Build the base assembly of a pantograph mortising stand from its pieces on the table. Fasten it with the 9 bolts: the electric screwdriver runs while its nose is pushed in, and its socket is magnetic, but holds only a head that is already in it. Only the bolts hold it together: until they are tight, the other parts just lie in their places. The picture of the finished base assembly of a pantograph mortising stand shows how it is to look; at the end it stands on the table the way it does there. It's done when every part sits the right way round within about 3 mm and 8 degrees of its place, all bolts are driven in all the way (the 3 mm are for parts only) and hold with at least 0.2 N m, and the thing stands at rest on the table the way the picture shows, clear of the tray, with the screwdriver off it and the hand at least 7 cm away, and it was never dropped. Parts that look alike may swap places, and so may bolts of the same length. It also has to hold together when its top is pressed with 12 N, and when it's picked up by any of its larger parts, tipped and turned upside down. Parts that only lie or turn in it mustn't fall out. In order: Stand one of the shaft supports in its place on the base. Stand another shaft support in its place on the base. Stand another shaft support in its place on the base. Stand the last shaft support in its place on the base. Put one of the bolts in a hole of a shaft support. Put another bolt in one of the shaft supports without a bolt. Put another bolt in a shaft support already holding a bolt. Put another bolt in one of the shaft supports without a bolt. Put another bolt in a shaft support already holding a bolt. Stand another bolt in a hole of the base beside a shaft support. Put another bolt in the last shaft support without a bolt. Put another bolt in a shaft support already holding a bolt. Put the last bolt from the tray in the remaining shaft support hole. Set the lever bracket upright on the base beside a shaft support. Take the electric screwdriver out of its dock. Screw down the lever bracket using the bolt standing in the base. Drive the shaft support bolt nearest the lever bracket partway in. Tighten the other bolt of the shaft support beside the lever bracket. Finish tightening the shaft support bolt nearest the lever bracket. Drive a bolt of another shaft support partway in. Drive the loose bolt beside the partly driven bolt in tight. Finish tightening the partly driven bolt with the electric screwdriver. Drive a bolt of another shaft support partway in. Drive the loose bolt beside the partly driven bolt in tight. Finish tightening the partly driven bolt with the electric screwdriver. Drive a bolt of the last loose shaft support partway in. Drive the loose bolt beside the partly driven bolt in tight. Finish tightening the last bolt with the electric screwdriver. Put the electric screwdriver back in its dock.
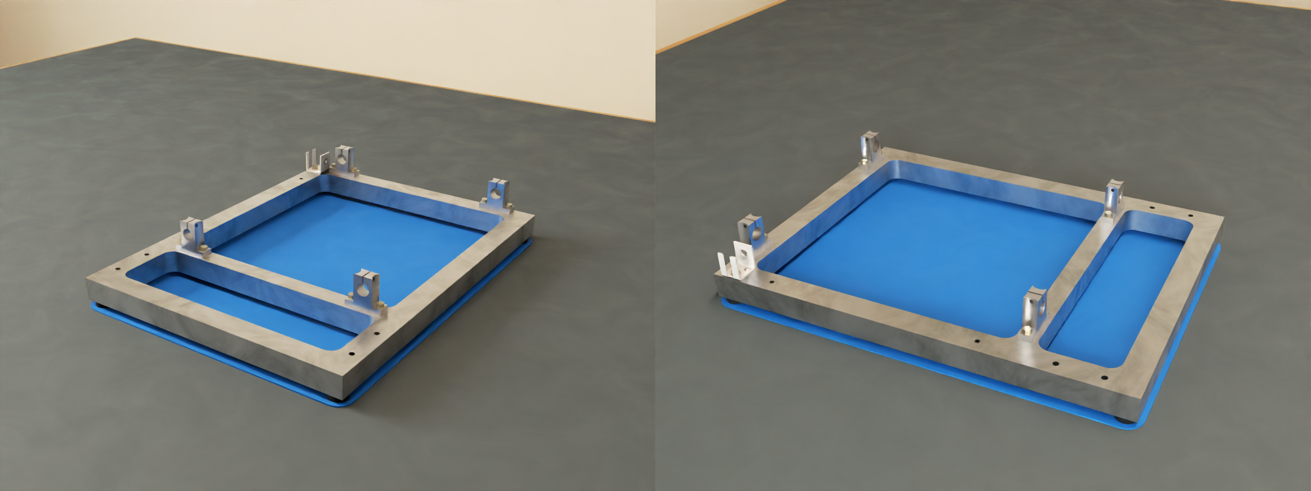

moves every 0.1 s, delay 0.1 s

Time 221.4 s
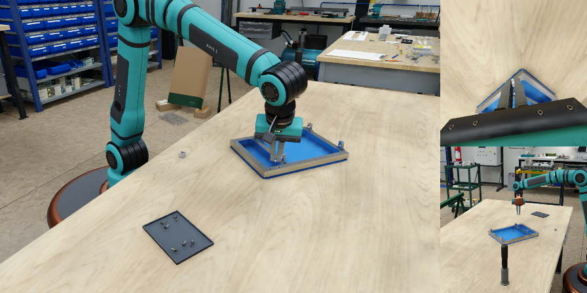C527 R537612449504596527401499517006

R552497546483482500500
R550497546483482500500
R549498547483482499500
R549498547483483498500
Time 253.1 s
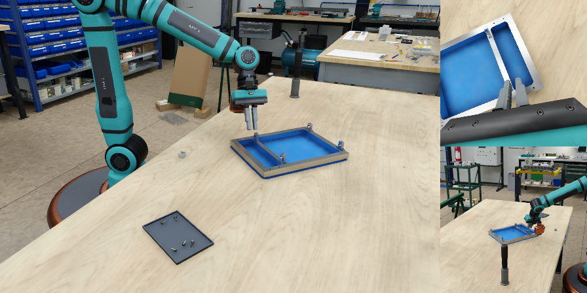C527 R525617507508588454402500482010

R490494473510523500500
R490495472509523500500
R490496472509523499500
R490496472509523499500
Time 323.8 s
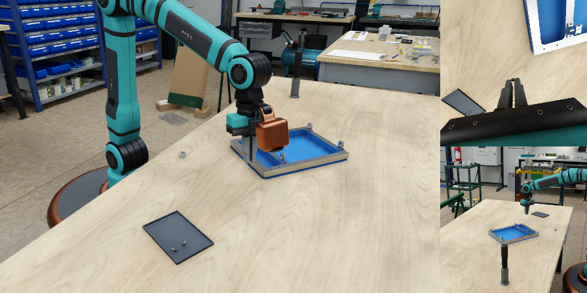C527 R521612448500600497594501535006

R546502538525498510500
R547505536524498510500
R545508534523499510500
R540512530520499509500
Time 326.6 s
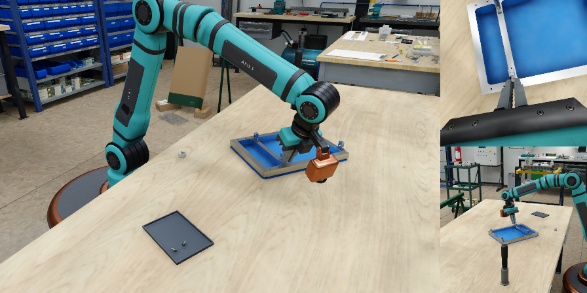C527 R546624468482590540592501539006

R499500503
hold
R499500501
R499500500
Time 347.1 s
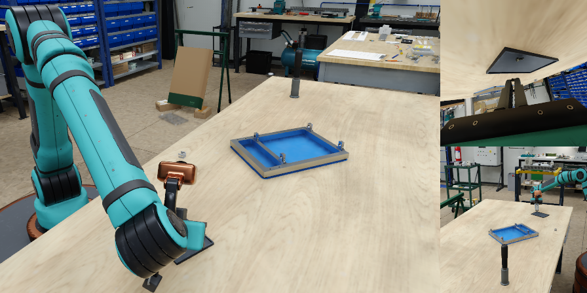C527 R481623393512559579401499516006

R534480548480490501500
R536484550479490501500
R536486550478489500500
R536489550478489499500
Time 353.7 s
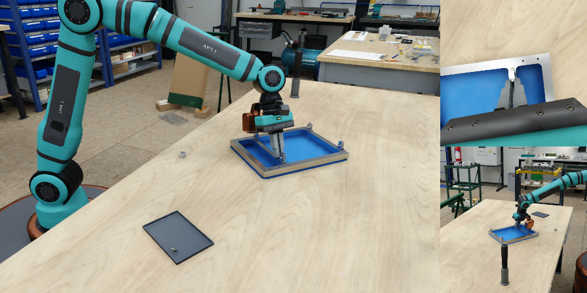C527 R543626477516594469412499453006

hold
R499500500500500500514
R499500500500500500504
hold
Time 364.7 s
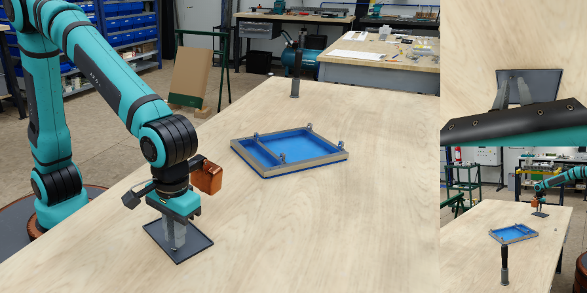C527 R474630385499600500422499563019

R499505501
R500504501
R500503501
R500503501
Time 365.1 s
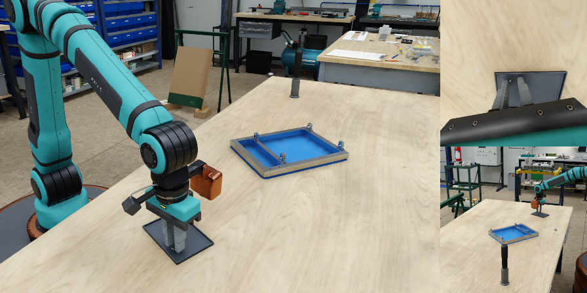C527 R474632385500600500422500563019

R500502501
hold
hold
hold
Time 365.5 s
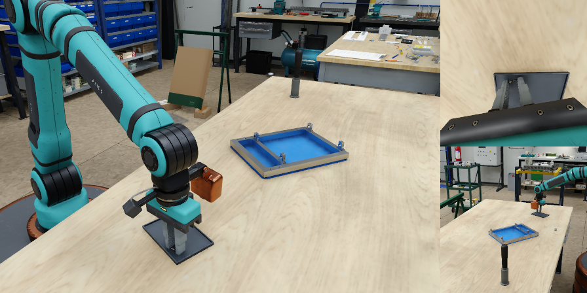C527 R474633385500600500422500563019

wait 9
R500499501500500500481
hold
hold
hold
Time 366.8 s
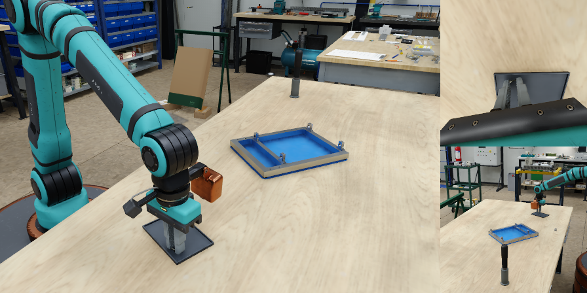C527 R474633385500600500422499563014

R499496501
R499492501
R499487501499502500500
R500482502499505500500
R501482502500511500500
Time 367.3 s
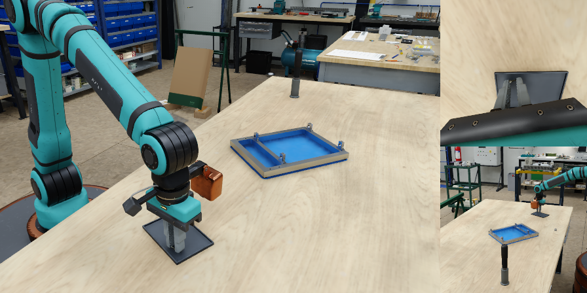C527 R474632385500600500422500563014

R502484502500516500500
R503488501500520500500
R503491501500523500500
R503493502500524500500
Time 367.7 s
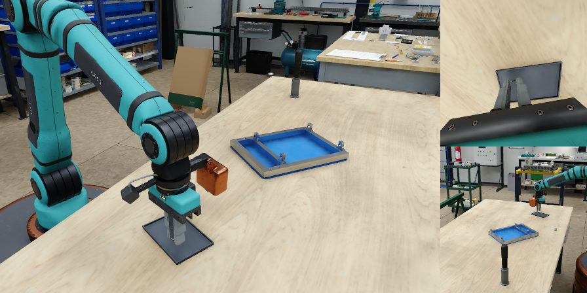C527 R475626386499600500435500576014

R502496502500525500500
R502497502499525500500
R502499502499525500500
R503500502499525500500
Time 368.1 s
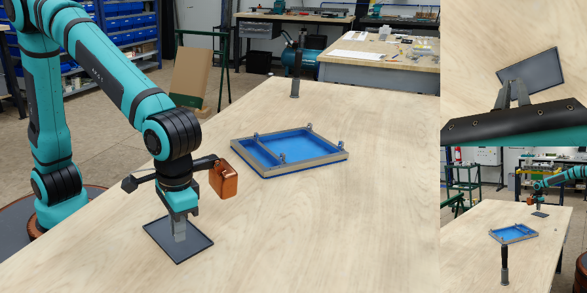C527 R476625386499600500459500591014

R503501502500524500500
R503502502500524499500
R503504502500523499500
R502506502500522499500
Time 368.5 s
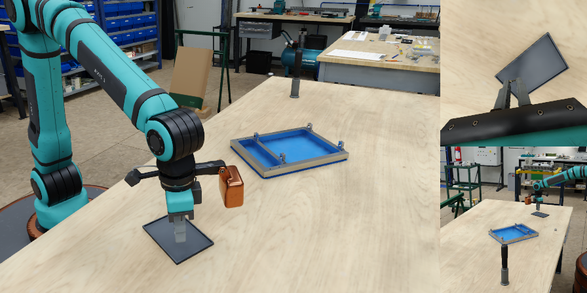C527 R477626386499600500482500598014

R502508502500519500500
R501511501500514500500
R501512501
R500511501
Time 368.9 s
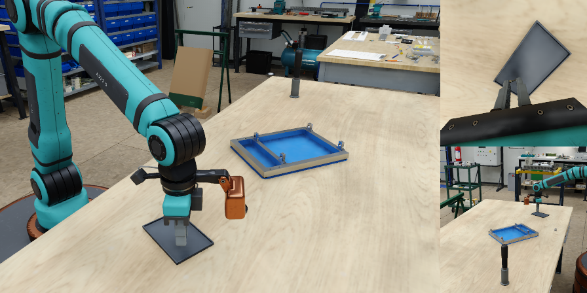C527 R478629386499600500505500600014

R500506501499501500500
hold
hold
hold
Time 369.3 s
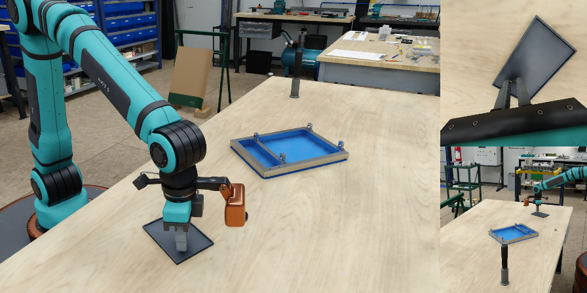C527 R478632386499600499508501600014

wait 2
R499499501
R499500501
hold
R500501501
hold
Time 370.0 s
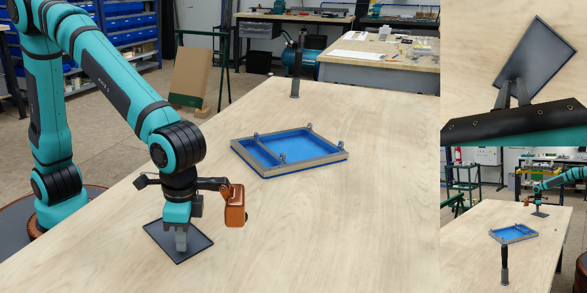C527 R478632386499600499508501600014

R500501501
hold
R499500501
hold
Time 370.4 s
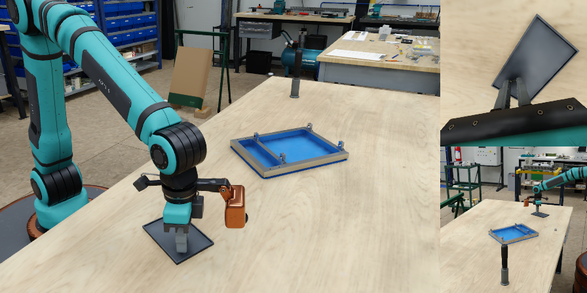C527 R478633386499600499508501600014

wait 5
R500499501501501500514
R500499501501501500507
hold
R499499501500500500500
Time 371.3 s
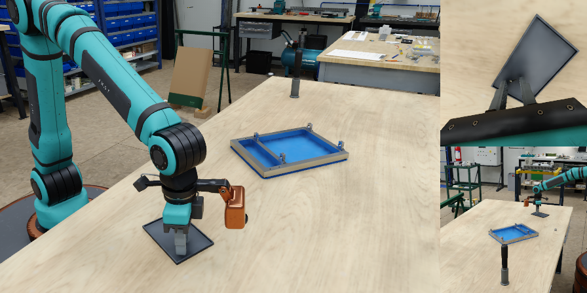C527 R478633386499600500508500600021

hold
hold
R500498501
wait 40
R499498501
R499494501
R499489501500499499500
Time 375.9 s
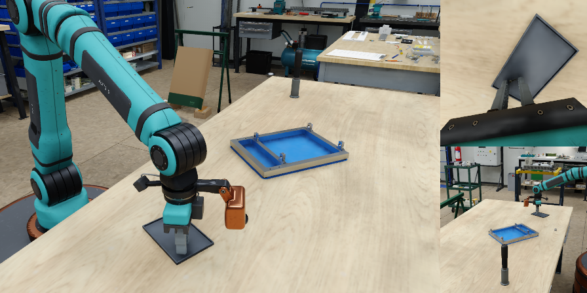C527 R478633386499600500508500600021

R499481501499497498500
R499477501499494496500
R499477501499489493500
R499481501500485491491
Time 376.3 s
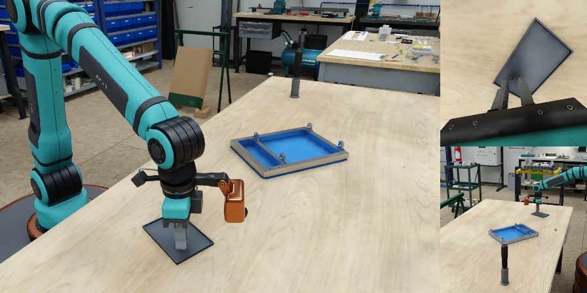C527 R478629386501600500506500600021

R499486501501482489500
R499489501502480488500
R499491501502480487500
R500492501503480487500
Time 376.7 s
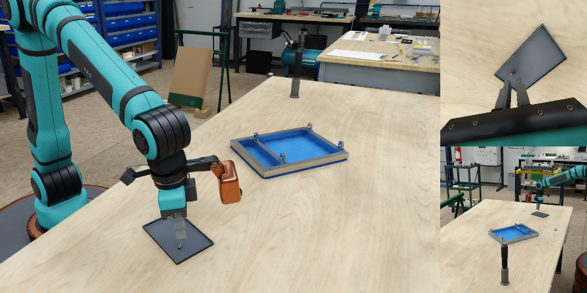C527 R478624386512599502487500599012

R499494501503480487500
R499494501504479488500
R498495501505479488500
R499495501506479488500
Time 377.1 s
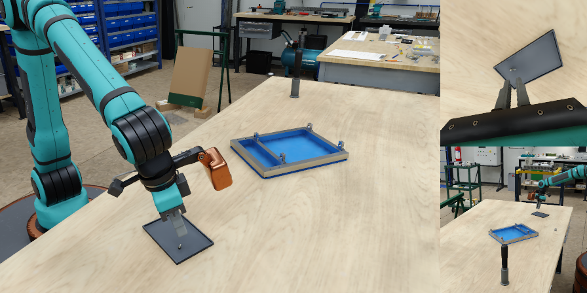C527 R477622386526596511462500592012

R499496501507479489500
R498497501507480489500
R498497501508480490500
R498497501508480490500
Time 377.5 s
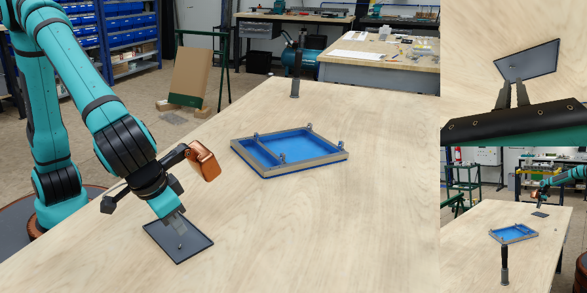C527 R477621387534591525441500581012

R499497502509479490500
R500498501509479491500
R499498501510479492500
R500498501511479492500
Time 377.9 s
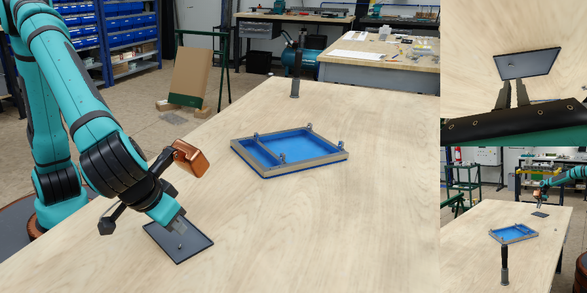C527 R477620387536584542424500565012

R499498501511479493500
R499498501512480494500
R499498501512480495500
R499498501512480495500
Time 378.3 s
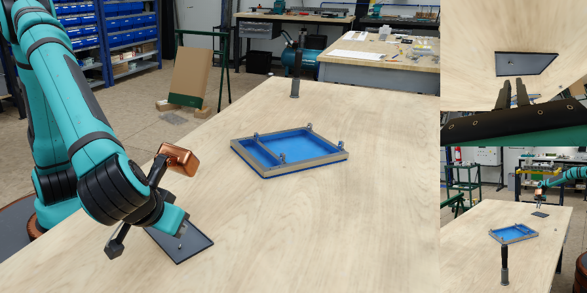C527 R477620387530575559411499546012

R499498501512480496500
R499497502511481496500
R499497502510483498500
R499495502509486498500
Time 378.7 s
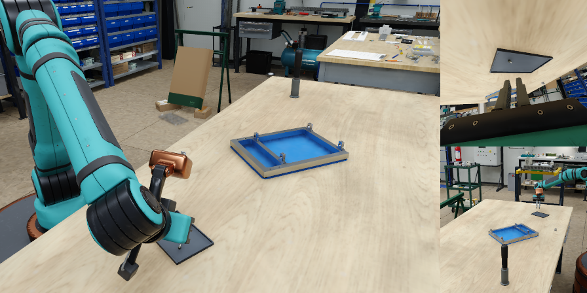C527 R477620387520566572404499528012

R499495501507490499500
R500495501504494499500
R500497501502497500500
hold
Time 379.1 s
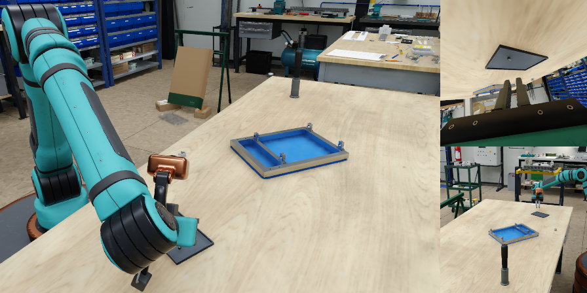C527 R477619387512559580401500515012

R499498501
hold
hold
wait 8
R499501501500496500500
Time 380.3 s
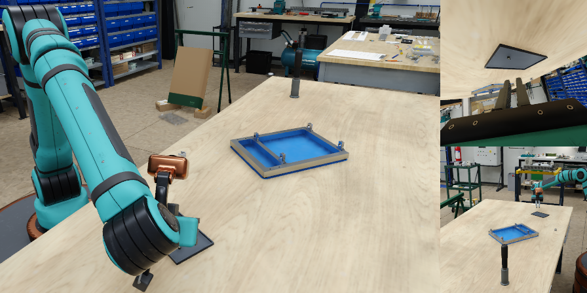C527 R477619387511559580401499514012

R499505501500492500500
R499511500500492500500
R500516501
R499520501
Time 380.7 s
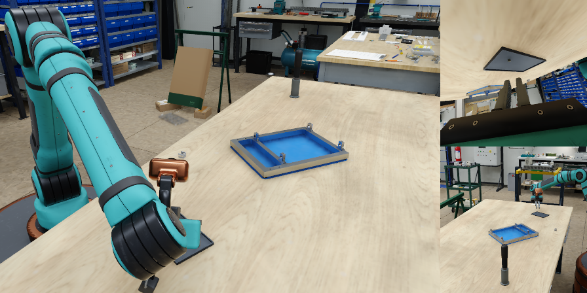C527 R477621387505559581400499507012

R499522502500499500500
R499520501
R500515501
R500510501
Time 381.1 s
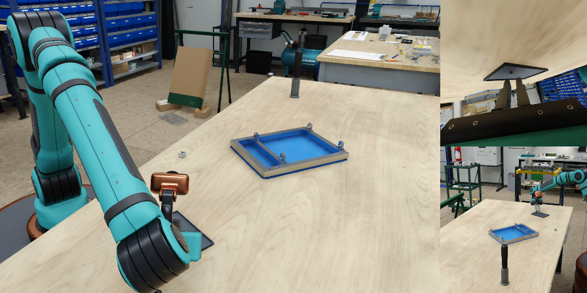C527 R476628387504559581400499506012

R500507501
hold
hold
hold
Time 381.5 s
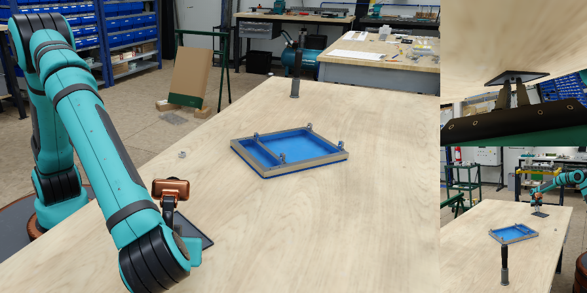C527 R477631387504559581400499506012

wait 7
R499499501
hold
R499500501
hold
hold
hold
hold
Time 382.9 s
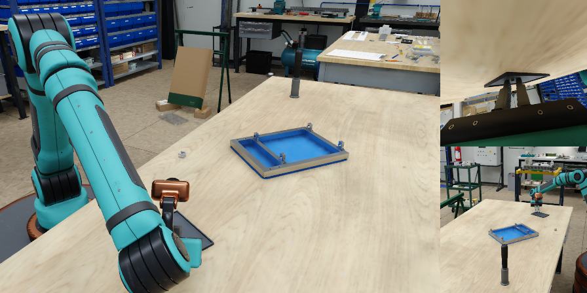C527 R476631387504559581400499506012

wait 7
R499498501500500500488
hold
hold
hold
hold
R500496501
R500491501
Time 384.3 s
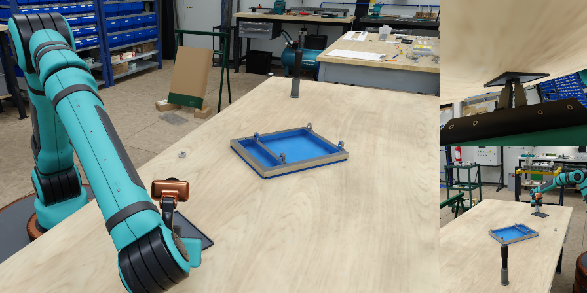C527 R476631387504559581400499506006

R502484504498502500500
R506477509497505500500
R513473519494509500500
R520474529492513501500
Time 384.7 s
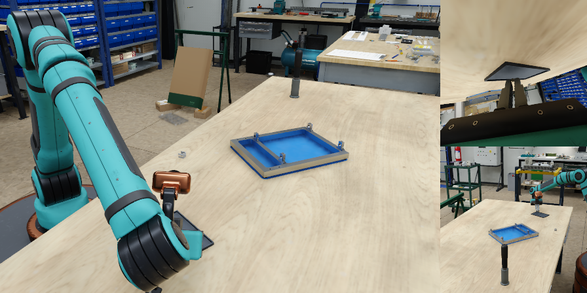C527 R478625389507561579400499510006

R526478537490517501500
R529482541489520502500
R530485543489521502500
R530487543488522503500
